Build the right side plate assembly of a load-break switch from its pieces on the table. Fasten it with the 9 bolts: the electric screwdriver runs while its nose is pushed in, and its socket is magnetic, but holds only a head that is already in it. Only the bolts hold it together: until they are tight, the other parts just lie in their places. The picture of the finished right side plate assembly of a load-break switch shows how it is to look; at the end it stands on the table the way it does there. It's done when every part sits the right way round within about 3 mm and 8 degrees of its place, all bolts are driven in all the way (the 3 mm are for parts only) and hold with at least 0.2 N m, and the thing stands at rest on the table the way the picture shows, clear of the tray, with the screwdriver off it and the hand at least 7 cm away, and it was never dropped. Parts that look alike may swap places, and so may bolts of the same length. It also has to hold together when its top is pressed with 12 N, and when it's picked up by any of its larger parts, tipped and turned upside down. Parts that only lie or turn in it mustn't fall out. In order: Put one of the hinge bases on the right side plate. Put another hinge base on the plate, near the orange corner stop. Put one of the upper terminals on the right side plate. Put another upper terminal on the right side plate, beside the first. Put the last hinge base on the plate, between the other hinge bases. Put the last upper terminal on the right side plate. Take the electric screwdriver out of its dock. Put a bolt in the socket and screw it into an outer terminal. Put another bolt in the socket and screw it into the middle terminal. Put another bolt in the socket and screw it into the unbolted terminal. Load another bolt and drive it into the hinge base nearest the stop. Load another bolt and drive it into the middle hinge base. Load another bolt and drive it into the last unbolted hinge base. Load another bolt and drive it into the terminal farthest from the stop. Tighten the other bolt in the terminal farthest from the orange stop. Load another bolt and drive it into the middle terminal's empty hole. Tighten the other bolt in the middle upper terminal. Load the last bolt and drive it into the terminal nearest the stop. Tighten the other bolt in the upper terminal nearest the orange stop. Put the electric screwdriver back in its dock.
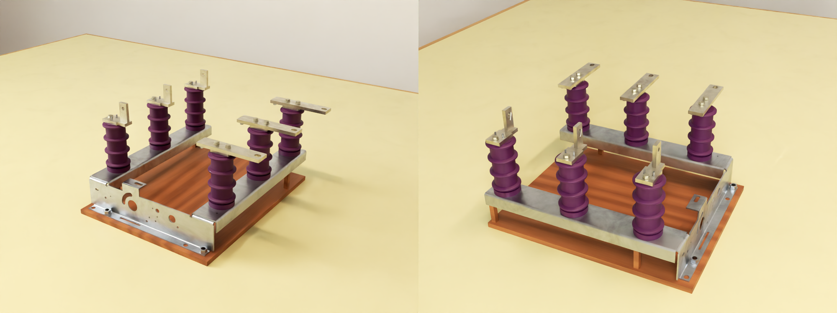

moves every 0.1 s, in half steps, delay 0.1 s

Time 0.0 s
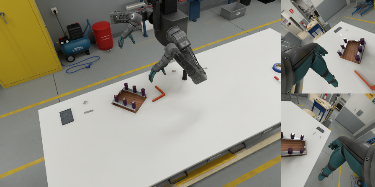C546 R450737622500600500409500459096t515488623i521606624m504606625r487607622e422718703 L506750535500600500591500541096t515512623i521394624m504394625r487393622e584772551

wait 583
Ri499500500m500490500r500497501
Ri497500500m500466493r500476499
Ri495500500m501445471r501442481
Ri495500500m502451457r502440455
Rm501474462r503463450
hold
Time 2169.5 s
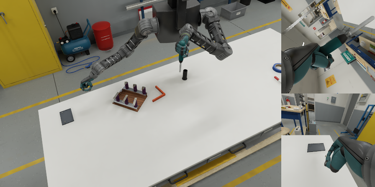C546 R365792548489591460401493511000t518539606i519551608m506544566r490541559e446763639 L550686505538504407593498538000t536437603i520464570m505465569r491468563e626732569

R544524526e536506537
R544524526
R544524528 Li501492487
R542524529e534502537
R539524525e519488543
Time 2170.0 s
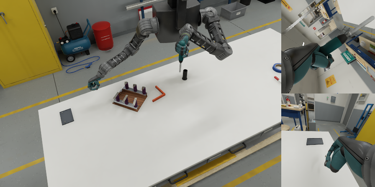C546 R377798556489591460401493511000t518539606i519551608m506544566r490541559e456765648 L550686505538504407593498538000t536437603i520464570m505465569r491468563e627732570

R534520522e507478544
R528516520e499476539
R520512514e495482528
R512506507
Re496492507
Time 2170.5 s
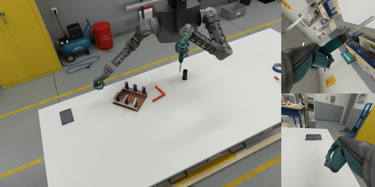C546 R385802562489591460401493511000t518539606i519551608m506544566r490541559e458761659 L550686505538504407593498538000t536437603i520464570m505465569r491468563e627732569

hold
hold
Lm500489490
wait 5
Lr499491491
hold
hold
Lm501489489
hold
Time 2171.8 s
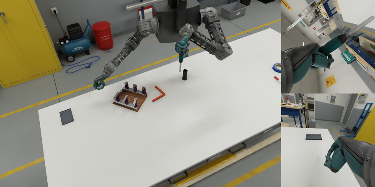C546 R385802562489591460401493511000t518539606i519551608m506544566r490541559e458760659 L550686505538504407593498538000t536437603i520464570m506465569r491468564e627732569

hold
Lm500489489
hold
hold
hold
Lr500491490
hold
hold
Lm499489489
Rt500503498
hold
hold
Lr499491490
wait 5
R501500498
hold
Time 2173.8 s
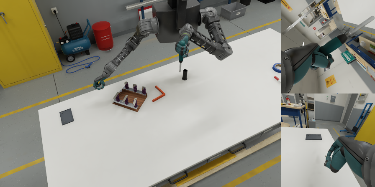C546 R385802562489591460401493511000t518539606i519551608m506544566r490541559e458760659 L550686505538504407593498538000t536437603i520464570m505465569r491468563e627732569

R501500496 B500500499
R502500493500498500500 B500501497
R502500491 B500501496
R504500493 Lm500489490 B500500496
R503498489500498500500 B500499496
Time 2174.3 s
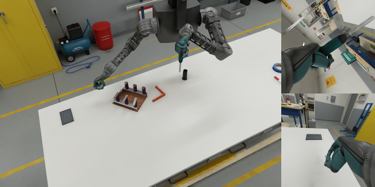C546 R385803562489591460401493511000t518539606i519551608m506544566r490541559e458760659 L550686506537504407593498537000t536437603i520464570m505465569r491468563e626732569

R507500486 B501500495
R507500486500498500500 B501501493
R510502483500496500500 B501500492
R508500482500496500500 B500500492
R505498480500496500500 B500500491
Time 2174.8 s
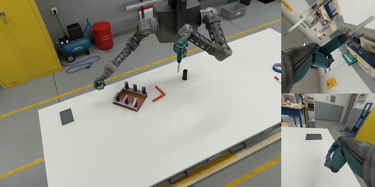C546 R386803561489591460401493511000t518539606i519551608m506544566r490541559e458761659 L547686505535504406594498535000t536437603i520464570m505465569r491468563e625732567

R512500481500496500500 B501500490
R511500477500496500500 B501500490
R514500474500496500500e491502490 B501500489
R512500474500494500500 B500500488
R514500472500494500500 B501501487
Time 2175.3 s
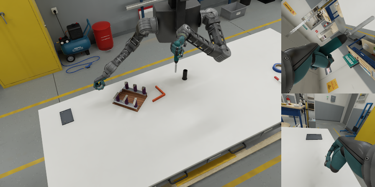C546 R385803561489591460401493511000t518539606i519551608m506544566r490541559e457762659 L542686505531504405595498531000t536437603i520464570m505465569r491468563e622732564

R515500469500494500500 B501501487
R517500467500494500500 B501500486
R514498466500494500500 B501500485
R513498468500494500500 Lm501489489 B501500484
R518500465498494500500e488502484 B501500484
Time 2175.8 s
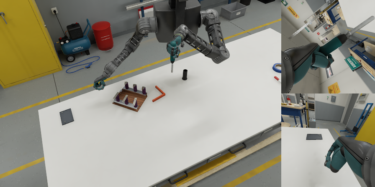C546 R385802561489591460401493511000t518539606i519551608m506544566r490541559e457764660 L535686505526504404596498526000t536437603i520464570m505465569r491468563e618732560

R520500462500494500500 B501501483
R518500463500492500500 Lm500489489 B501501482
R520502462500492498500 B501500482
R519500458500492500500 B501500481
R521498458500492500500 B501501481
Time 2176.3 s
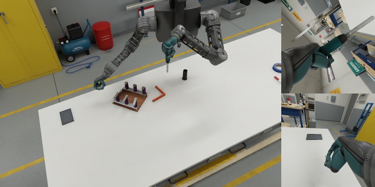C546 R386803561490591460401493511000t518539606i519551608m506544566r490541559e456765660 L527686506520504402598498520000t536437603i520464570m506465569r491468563e613732555

R522500457500492500500 B502501480
R522500455500492500500e486504479 B502500480
R519498452500492500500 Lm499489489 B501501479
R520498456500492500500 B501501478
R526504456500490498500 B502500478
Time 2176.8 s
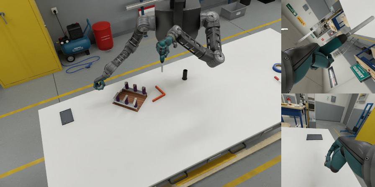C546 R385802560489591460401493511000t518539606i519551608m506544566r490541559e455767660 L517686507513504401599498512000t536437603i520464570m506465569r491468563e607732549

R521500450498490500500 Lr499491491 B502501478
R521498450500490500500e487504474 B501501478
R527500452500490500500 B501501477
R523500451500492500500 B501501477
R524500449500492500500 B502501476
